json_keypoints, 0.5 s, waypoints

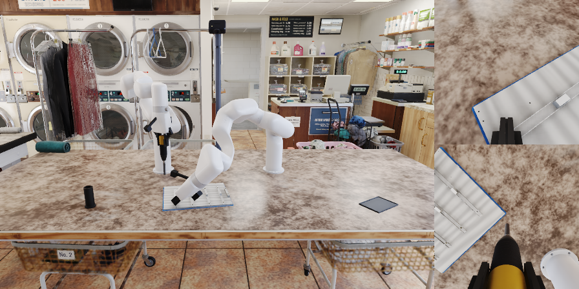R 295 -279 247, 0 1 -100, -57 -82 -1, 35. L 531 -186 41, -27 -65 -71, -92 39 0, 0. Camera 1715 -6 627, -96 0 -27, 0 100 0
{"right": {"points": [294.4, -280.4, 367.3, 310.4, -255.9, 247.6, 278.8, -301.3, 246.9]}, "left": {"points": [563.9, -108.0, 126.0, 522.2, -182.3, 41.0, 540.6, -190.0, 41.1]}}

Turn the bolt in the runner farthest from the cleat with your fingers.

{"right": {"points": [294.5, -280.5, 368.3, 300.3, -270.5, 248.5, 288.9, -286.9, 248.2]}, "left": {"points": [563.8, -107.4, 122.4, 521.9, -181.3, 37.0, 540.5, -189.1, 37.0]}}
